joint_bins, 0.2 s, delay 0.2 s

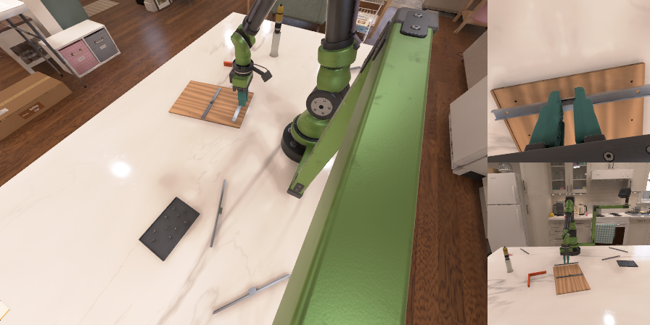R joints 6 13 -4 134 -9 39 -33, 284 -50 51, 0 0 -100, -21 98 0, 17. Camera 12 442 530, 24 -44 -87, -88 -48 0

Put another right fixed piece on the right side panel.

128 134 129 130 131 119 130 0
